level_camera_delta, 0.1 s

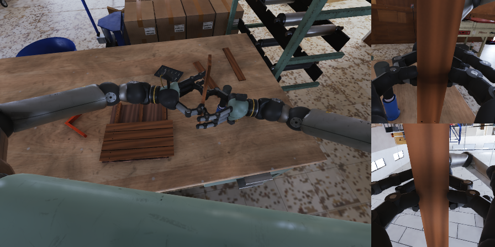R 57 442 346, -99 -1 11, -11 0 -99, 34, tips 0 -27 129, 23 77 145, 0 25 131, -23 78 145. L 61 422 346, 99 1 -12, -12 -1 -99, 37, tips 0 28 130, 23 -99 132, 0 -26 132, -23 -103 129. Base. Camera 692, 0 86 52, 100 0 0

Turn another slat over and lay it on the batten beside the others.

R500500500500500500485t500517490i500500500m500476488r500500500 L500500500500500500485t500495497i500497497m500508495r500502502
